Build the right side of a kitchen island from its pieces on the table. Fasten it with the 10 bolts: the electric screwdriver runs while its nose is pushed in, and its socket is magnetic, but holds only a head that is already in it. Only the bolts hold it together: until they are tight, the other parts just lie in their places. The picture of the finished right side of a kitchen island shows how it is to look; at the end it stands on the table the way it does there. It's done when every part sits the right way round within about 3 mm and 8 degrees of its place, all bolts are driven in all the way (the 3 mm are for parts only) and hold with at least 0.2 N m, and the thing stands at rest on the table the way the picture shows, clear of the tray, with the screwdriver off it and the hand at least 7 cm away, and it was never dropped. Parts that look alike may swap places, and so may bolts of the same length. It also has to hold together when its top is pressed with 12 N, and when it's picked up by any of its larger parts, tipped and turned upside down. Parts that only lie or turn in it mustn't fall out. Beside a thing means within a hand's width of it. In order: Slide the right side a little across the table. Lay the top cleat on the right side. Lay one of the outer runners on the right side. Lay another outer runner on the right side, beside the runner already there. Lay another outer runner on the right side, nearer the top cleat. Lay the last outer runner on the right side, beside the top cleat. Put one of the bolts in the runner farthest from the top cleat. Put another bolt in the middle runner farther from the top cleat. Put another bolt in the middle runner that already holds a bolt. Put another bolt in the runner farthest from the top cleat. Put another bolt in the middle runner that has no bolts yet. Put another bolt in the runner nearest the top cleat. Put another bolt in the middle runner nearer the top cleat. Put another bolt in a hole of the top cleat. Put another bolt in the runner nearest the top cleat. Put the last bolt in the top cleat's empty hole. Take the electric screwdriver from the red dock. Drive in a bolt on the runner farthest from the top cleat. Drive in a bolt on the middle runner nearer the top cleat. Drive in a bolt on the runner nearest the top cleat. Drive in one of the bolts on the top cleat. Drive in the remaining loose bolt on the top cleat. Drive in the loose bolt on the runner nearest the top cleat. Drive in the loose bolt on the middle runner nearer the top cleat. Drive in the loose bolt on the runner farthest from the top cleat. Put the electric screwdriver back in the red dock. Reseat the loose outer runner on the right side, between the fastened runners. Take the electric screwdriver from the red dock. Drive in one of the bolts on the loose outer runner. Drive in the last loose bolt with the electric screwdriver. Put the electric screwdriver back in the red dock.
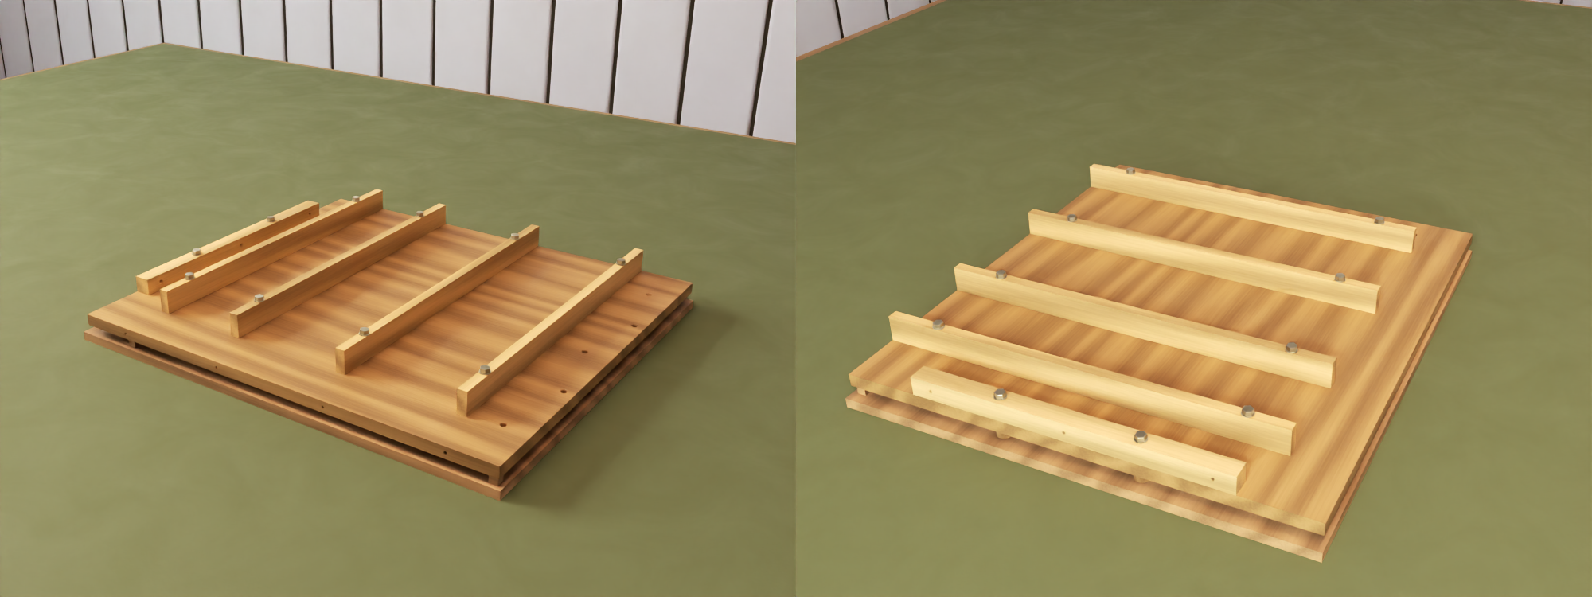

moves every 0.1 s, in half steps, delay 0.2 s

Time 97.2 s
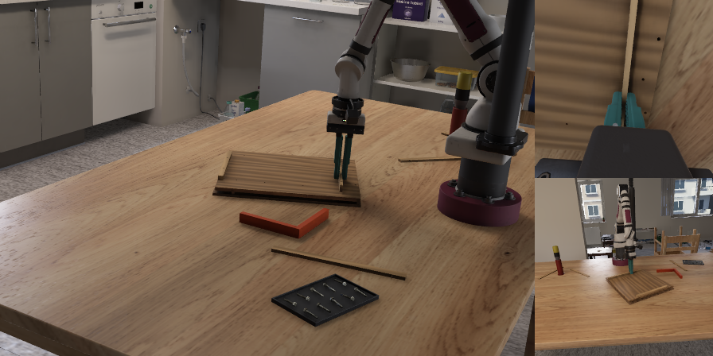C519 R547639650496600500600504497005

hold
hold
hold
hold
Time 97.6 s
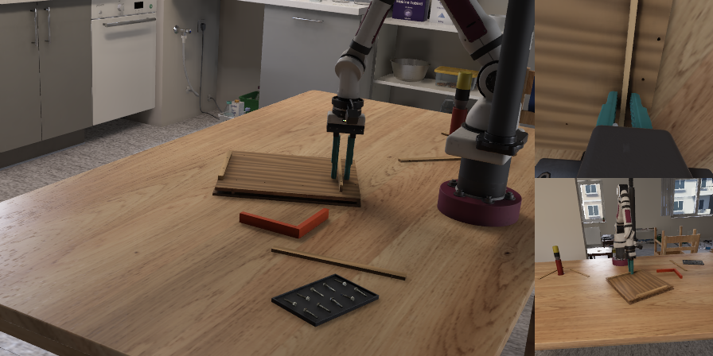C519 R547639650496600500600504497017

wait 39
R500498500
R500494500
R500486500
R500478500
R499474503502502499500
R501472506501504497500
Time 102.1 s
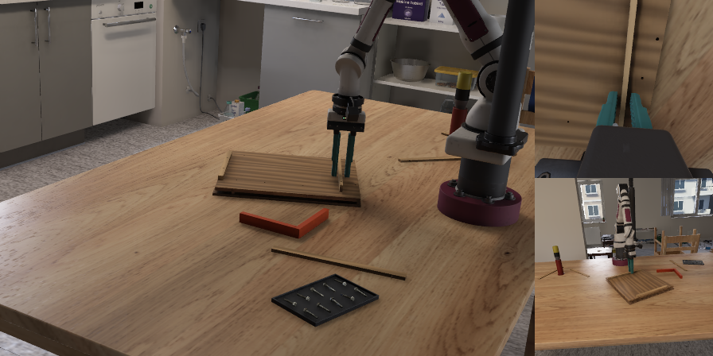C519 R547636650495600500600505497017

R506476513500512496500
R510482524501520494500
R517490539502530492500
R522496550502538487500
